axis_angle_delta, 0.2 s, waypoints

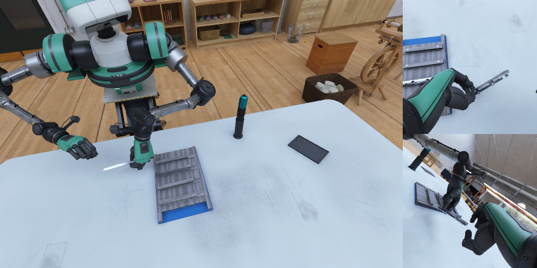R 459 -121 124, 44 42 -79, 44 67 60, 10, tips 18 29 106, 18 65 107, 6 43 74, -10 40 66, -21 39 59. L 466 9 73, -37 -53 -76, -83 -17 53, 2, tips 16 -41 123, 24 -58 125, 6 -58 124, -10 -43 56, -21 -42 51. Base. Camera 998 214 694, -70 12 -71, 22 97 -5

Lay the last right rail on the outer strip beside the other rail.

right position: -0.1 0.0 0.1; rotation: 0.86 0.51 0.00 0.5; thumb: 0.0 0.1 0.0; index: 0.0 -0.1 0.0; middle: 0.0 0.0 0.0; ring: 0.0 0.0 -0.1; little: 0.0 0.0 0.0
left position: -0.1 3.9 0.6; rotation: 0.85 -0.48 -0.22 9.0; gripper: 0.0; thumb: 0.1 -1.1 -0.4; index: -0.1 0.7 -0.2; middle: 0.0 0.6 -0.3; ring: 0.0 0.0 0.0; little: 0.1 0.1 0.1
base: 0.0 0.0 0.0
